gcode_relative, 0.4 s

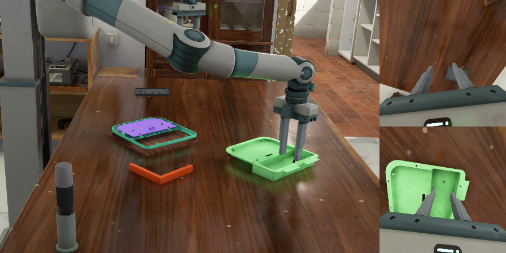R 751 -358 41, 0 0 -100, 64 -77 0, 46. L 460 323 234, 0 -1 -100, -88 -48 1, 60. Base. Camera 344 -1870 654, 6 94 -33, 100 -5 4

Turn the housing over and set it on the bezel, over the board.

T1 G91 G1 X0.3 Y0.0 Z-16.3
